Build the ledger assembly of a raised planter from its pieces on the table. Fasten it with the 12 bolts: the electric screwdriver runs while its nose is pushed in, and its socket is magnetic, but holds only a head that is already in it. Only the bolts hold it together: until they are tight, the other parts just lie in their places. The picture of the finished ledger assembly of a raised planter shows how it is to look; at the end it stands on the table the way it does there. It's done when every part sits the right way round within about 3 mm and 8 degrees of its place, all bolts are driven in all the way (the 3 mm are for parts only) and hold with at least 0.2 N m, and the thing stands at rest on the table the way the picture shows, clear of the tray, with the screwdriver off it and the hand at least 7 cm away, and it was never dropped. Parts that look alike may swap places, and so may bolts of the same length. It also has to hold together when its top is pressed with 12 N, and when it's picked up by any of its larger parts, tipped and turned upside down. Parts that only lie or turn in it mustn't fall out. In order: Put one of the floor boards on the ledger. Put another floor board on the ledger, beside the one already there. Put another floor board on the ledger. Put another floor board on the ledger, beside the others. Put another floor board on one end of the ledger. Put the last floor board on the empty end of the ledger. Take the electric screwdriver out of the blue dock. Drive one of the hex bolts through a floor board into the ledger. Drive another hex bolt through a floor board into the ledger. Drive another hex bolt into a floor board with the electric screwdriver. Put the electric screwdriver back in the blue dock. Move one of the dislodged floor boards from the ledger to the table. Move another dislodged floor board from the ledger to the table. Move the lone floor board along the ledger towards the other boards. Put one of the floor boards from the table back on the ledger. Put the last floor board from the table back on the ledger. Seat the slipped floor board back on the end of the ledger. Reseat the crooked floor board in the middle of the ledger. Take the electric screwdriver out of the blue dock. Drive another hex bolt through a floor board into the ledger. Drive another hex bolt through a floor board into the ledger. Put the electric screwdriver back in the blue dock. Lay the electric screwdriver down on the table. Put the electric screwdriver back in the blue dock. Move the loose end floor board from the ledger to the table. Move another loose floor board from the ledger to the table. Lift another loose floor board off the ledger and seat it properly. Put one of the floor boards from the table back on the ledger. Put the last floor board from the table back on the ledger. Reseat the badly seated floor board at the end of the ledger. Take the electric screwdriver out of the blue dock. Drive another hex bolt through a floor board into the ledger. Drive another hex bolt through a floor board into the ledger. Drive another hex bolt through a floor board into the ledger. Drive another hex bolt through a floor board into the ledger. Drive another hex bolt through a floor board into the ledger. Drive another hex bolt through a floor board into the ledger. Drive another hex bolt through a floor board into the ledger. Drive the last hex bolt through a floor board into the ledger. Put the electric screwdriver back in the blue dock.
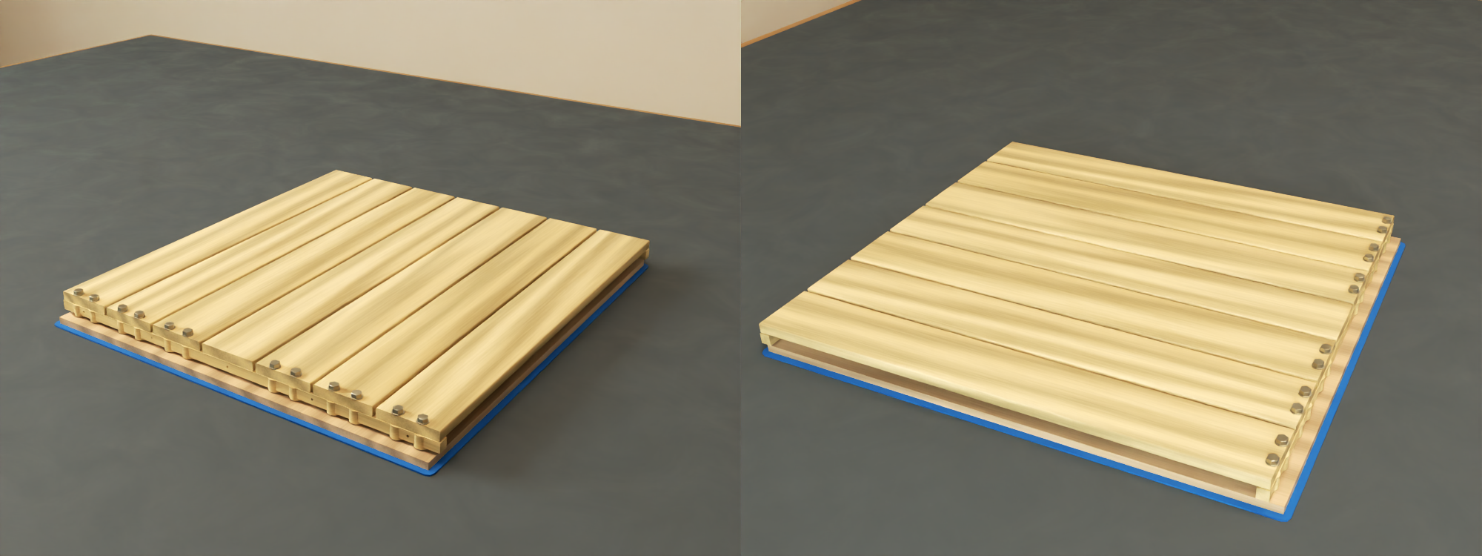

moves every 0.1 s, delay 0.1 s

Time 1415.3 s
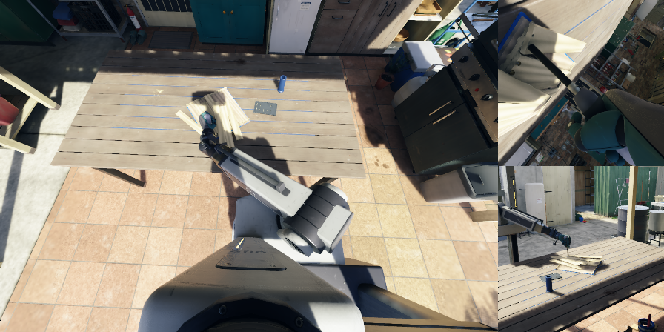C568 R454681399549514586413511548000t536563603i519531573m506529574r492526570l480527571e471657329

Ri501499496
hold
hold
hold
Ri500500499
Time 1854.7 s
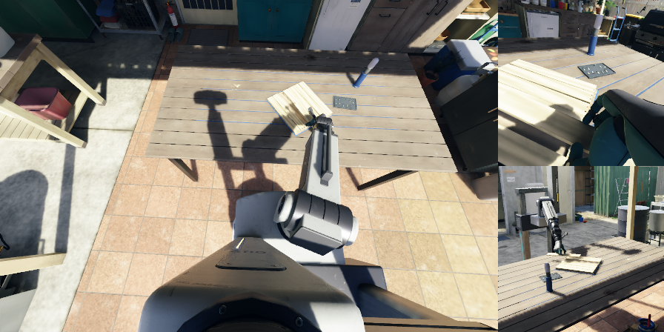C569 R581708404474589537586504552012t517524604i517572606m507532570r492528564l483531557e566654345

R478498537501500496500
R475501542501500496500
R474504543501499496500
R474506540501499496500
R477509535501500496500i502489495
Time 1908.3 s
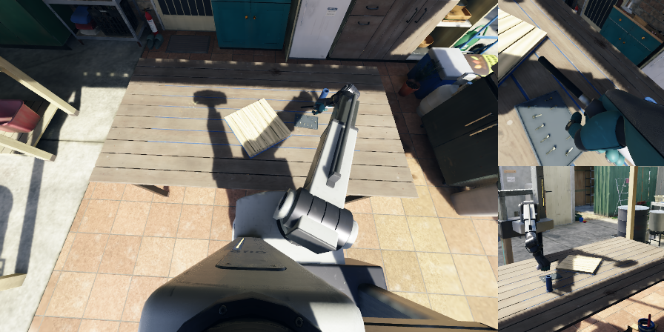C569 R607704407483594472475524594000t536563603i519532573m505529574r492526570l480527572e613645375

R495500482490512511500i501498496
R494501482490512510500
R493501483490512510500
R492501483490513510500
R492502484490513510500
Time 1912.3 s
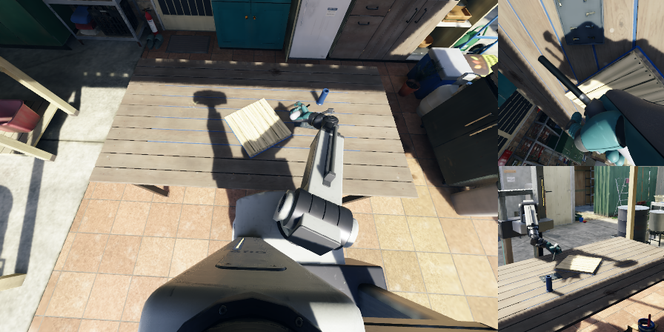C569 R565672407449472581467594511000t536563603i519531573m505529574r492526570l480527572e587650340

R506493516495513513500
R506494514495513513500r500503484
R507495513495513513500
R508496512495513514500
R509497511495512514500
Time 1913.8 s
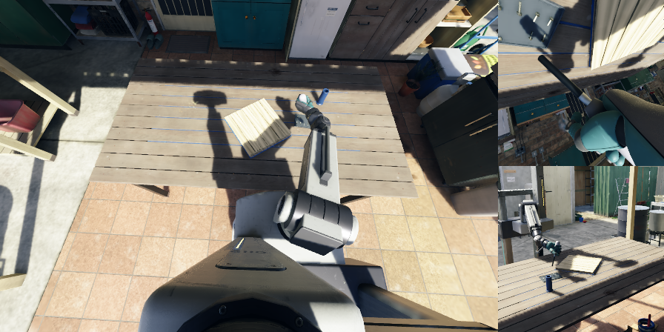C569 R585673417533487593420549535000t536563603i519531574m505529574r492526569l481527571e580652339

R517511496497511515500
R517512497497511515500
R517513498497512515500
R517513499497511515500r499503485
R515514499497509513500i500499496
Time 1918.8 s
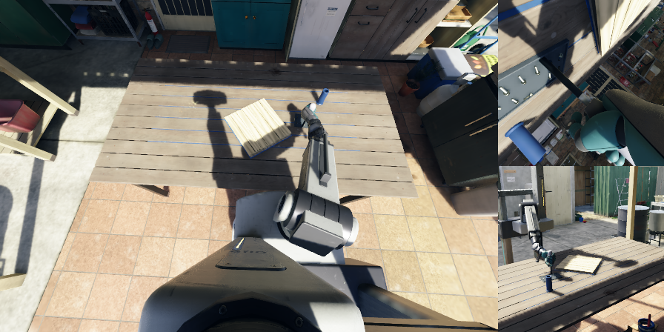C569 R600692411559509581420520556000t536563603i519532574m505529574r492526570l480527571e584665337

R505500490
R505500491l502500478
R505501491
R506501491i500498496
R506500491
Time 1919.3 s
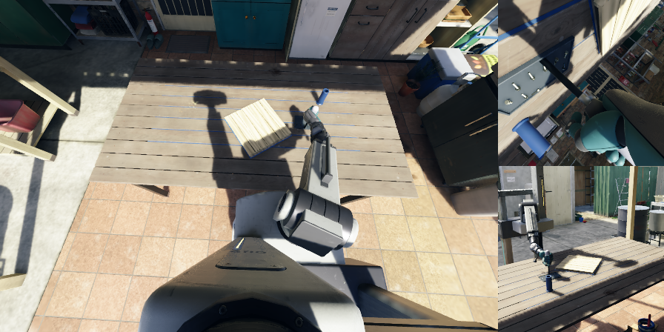C569 R603692407559509580420520556000t536563603i519532574m505529574r492526570l480527571e586665333

R506499491
R506500492
R507501492r499503483
R507501492
R507501492
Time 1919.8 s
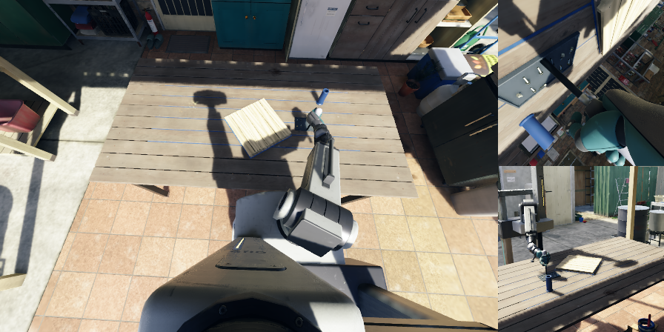C569 R607691404559509580420519556000t536563603i519531574m505529574r491526570l480527571e589665330

R507500493
R507500494
R507500494r500503483l503500478
R507501493
R508501493i501499495
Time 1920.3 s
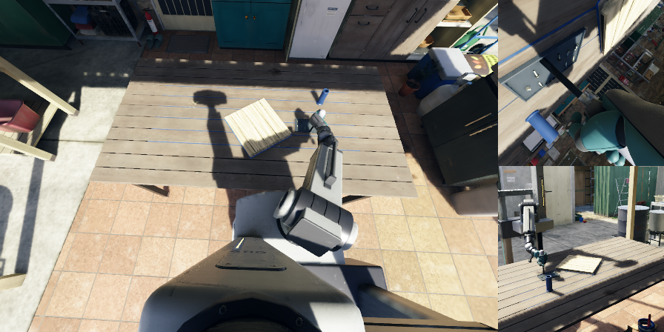C569 R611691401559509580420520556000t536563603i519531574m505529574r491526570l480527571e592664328

R508500494
R508500494
R508501495
R507501495
R506501496r500503482
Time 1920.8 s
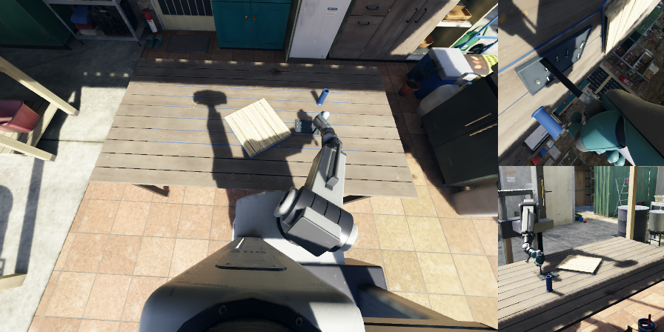C569 R615691399559509581420520556000t536563603i519532574m505529574r492526570l480527571e596664326

R504501497
hold
R499501500
R498500502i500498495
R498496502
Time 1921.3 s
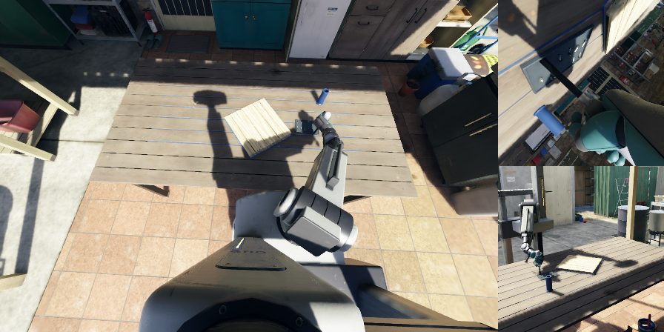C569 R616692399559509580420520556000t536563603i519532574m505529574r492526570l480527571e596664326

R498491501
R499489501l503500479
R500489502
R501492502
hold
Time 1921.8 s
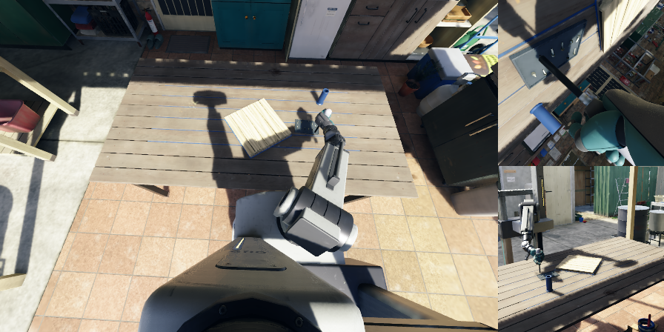C569 R615687400558510581419521556000t536563603i519531573m505529574r492526570l480527571e596660327

Ri501498496
hold
hold
hold
hold
hold
Ri501499496
hold
hold
hold
hold
Ri500499496
hold
Rr499502482
hold
hold
hold
hold
hold
hold
hold
Rr500503482
hold
hold
hold
hold
Rl502500480
Ri501499496
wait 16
Rl503500479
Ri500500497
hold
hold
hold
Ri501499497
hold
hold
hold
Rl502500480
Ri501498497
hold
hold
hold
hold
hold
Ri500499496
hold
hold
Rr499503483
hold
hold
hold
hold
hold
hold
hold
Ri501498497
hold
hold
hold
hold
hold
hold
Rr500503483
hold
Ri500499496
hold
hold
hold
hold
hold
hold
hold
hold
Rl503500479
Ri501499497
hold
hold
hold
R502501498
R506503494l502500479
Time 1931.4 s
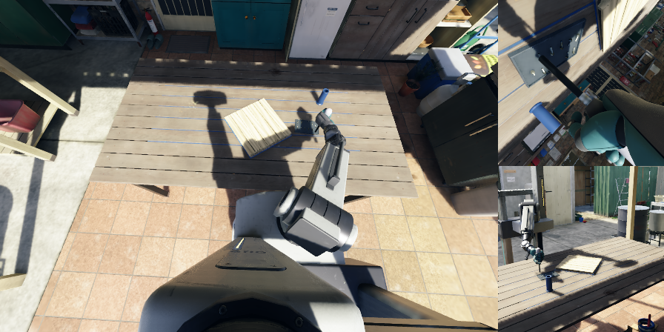C569 R616687399558510581420521556000t536563603i519531574m505529574r492526569l481527572e596660326

R509504492
R509504492
R507504493
R503504496
R501505500
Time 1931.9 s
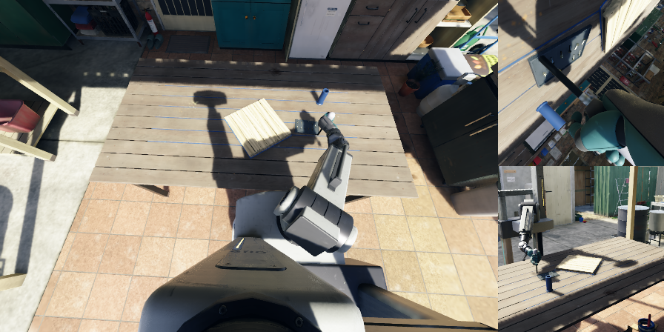C569 R619689395558510581419521555000t536563603i519531574m505529574r492526569l480527572e599662323

R500506501
R500505501
R500504501
R500503501
R500503501
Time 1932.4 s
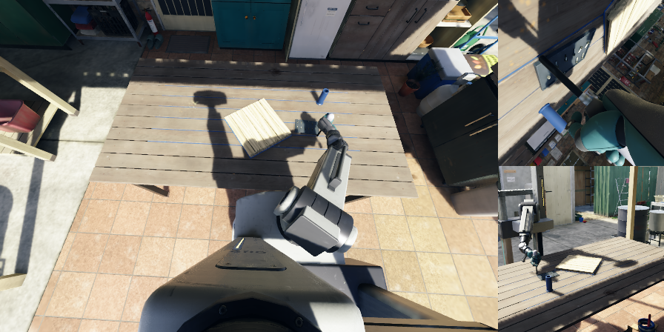C569 R619692395558510581420521556000t536563603i519531574m505529574r492526569l480527572e599664323

R500502502
R500501505i501499496
R501500507
R502500508
R503500508
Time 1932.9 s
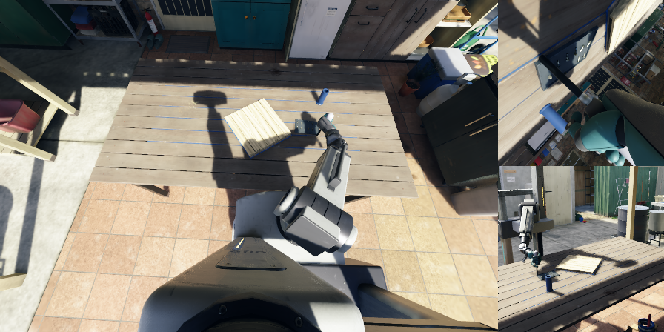C569 R620692397558511581419521555000t536563603i519531573m505529574r492526569l481527572e600664326

R505500509r499503483
R505500510i500500499
R504500510
R504500511i500499500
R504500511
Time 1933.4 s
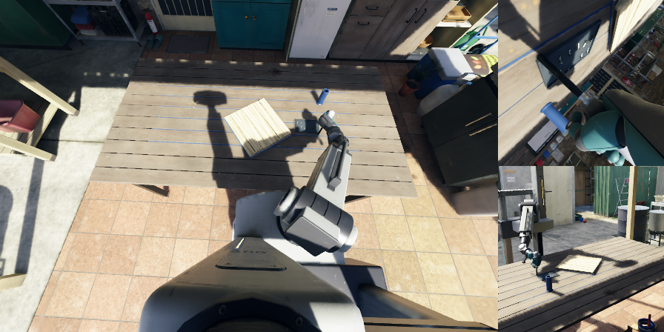C569 R622692402558512581419522555000t536564603i519532574m505529574r492525569l481527572e602664330

R504500510i500499500
R504500510i500500499
R503500511
R502500511
R502499510r499503484
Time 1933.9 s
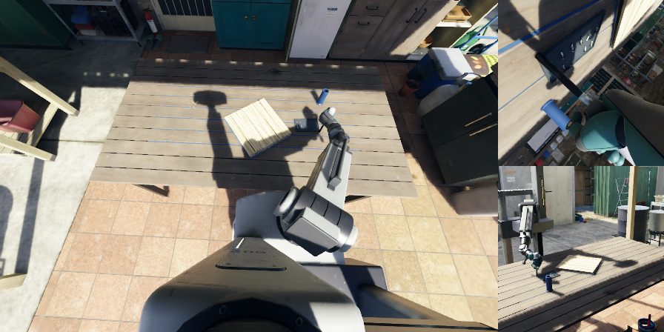C569 R624692407558511581419522555000t536564603i519532574m505529574r492525569l481527572e604665334

R502499510
R501499511t498502499
R501499511t498503499
R501500511
R501501511t498503498
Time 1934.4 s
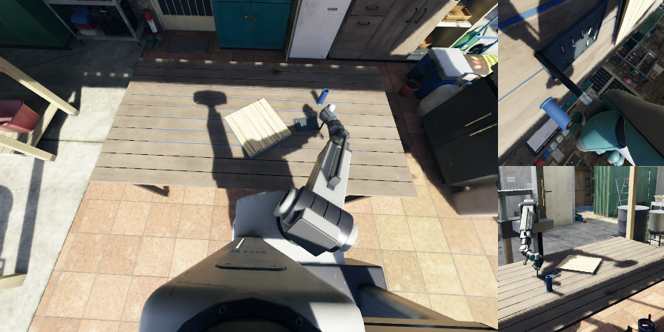C569 R624692412558512581419522555000t535564603i518532574m505529574r492525569l481527572e605665338

R501501512t498503498
R501501512502501500500t498504498
R500501511r499503485
R500500512t499504498
R499500511r498503485
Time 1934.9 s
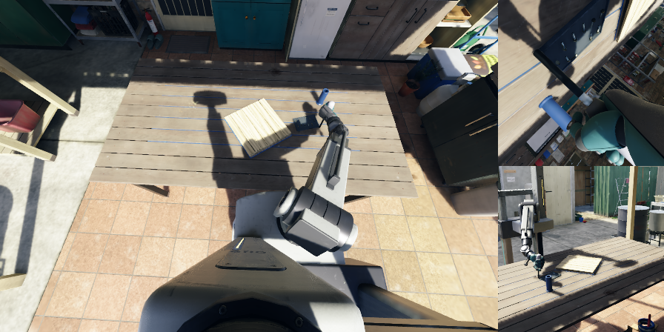C569 R624692416558512580420522555000t535564603i518532574m505529574r492525569l481527572e605665343

R498500509
R498500507t498505497
hold
R500500501r499503486
R502499497t498505497
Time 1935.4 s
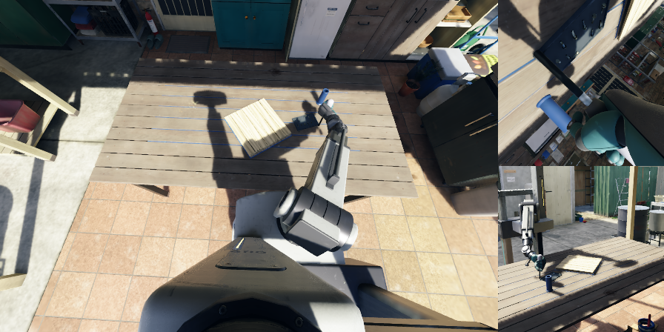C569 R624692418558511581420522555000t534565602i518532574m505529574r491525569l481527572e605665345

R502495497
R501490499t498505497
R500486500
R500485500t499504497
R500489500r499504486
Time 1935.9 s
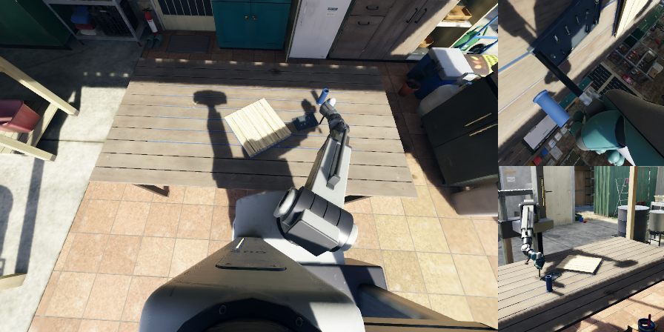C569 R624686417559510580420521556000t534566601i518533574m505529574r492526569l481527572e605661343

hold
hold
Rr499503486
hold
Rt498503498
hold
hold
hold
Rt499502499
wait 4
Rt498502499l501499479
hold
hold
Rt499502499
hold
Rt499502500
hold
hold
Rr499503485l502500479
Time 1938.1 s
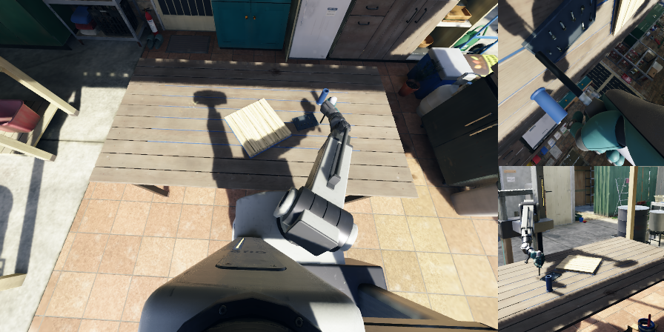C569 R624685417559510580420521556000t535566601i518532574m505529574r492526569l481527572e605660343

Rt499503498
hold
hold
Rt498504498
Rt498504497
hold
hold
hold
hold
hold
hold
hold
hold
Rt499502499
hold
hold
Rl501499478
hold
hold
hold
hold
Rl502500478
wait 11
Rt498502499
hold
hold
hold
hold
hold
Rt499502499
hold
Rl501499478
hold
hold
hold
hold
Rt499503499
Rl502500478
hold
Rt499503498
hold
hold
hold
hold
hold
Rt500503498
hold
hold
hold
hold
hold
hold
hold
hold
hold
Rt498502498
hold
hold
hold
hold
Rt499502499l501499478
R499499501500497500500
R496498503500491501500
R493497504500485501500t499502500r500503484
R492498505500481501500
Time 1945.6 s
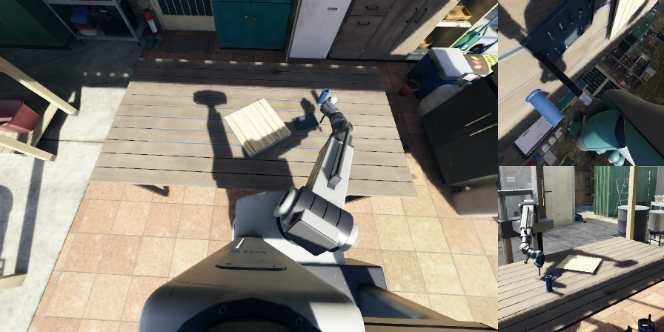C569 R622684418548509587413520546000t535565601i518532574m505529574r492526569l481527572e609660344

R492498505500481501500
R491499504500481501500l502500478
R491499502500480501500r499503485
R491499502500480501500
R492499502500481501500t499503498
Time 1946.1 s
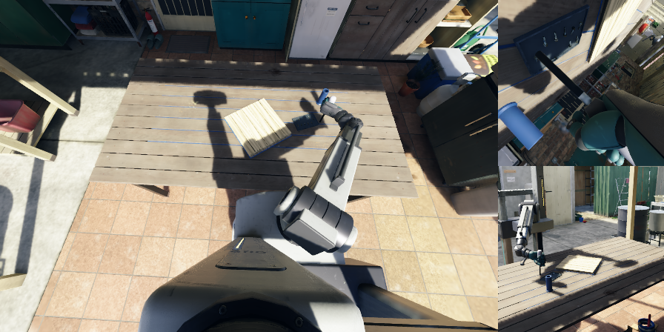C569 R616684420515509599403519513000t535565602i518532574m505529574r492526569l481527571e621661349

R491499501500481501500
R491500501500480501500
R491501500500480501500r499503485
R492501499501480500500
R492501499501480500500
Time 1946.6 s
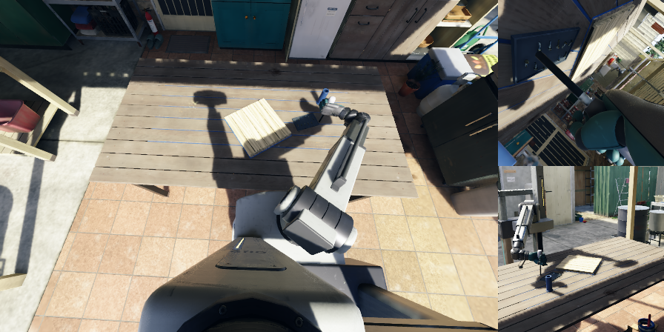C569 R610684419480507598404518479000t535565602i518532574m505529574r492526569l481527571e631663359

R493501499500480501500l502499478
R493501498500481501500
R492501497500481500500r498503485
R492502497500481500500
R494502498500483501500
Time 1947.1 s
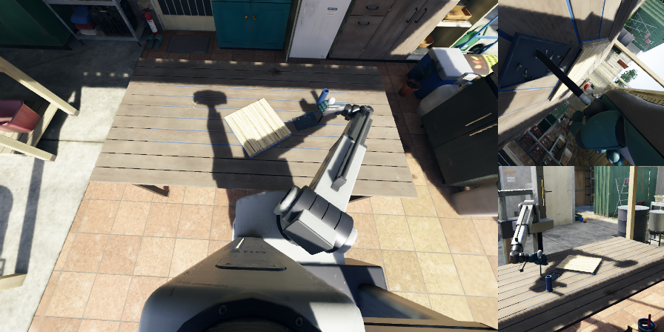C569 R604685417445505583418518445000t535565602i518532574m505529574r491526569l481527571e639665371

Rr499503485l502499478
R499500501500497500500
hold
hold
hold
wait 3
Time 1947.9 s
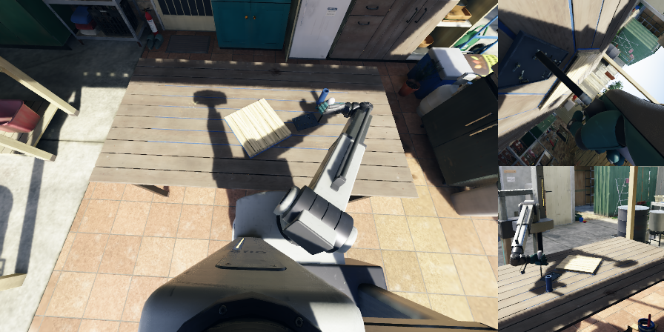C569 R604685417441504580421517441000t536565601i519532574m505529574r492526569l481527571e640666374

Rr500503485
hold
hold
Rt499502498l501499478
Rr499503486
hold
hold
Rl502499478
Rt500501500
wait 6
Rt499502499
hold
hold
hold
hold
Rl502500478
hold
Rt498502500
hold
hold
Rt499502499
Rt499502498r499504487
hold
hold
hold
Rt499502499
hold
R500500500l502499478
R500502501
R500505501
R500506501
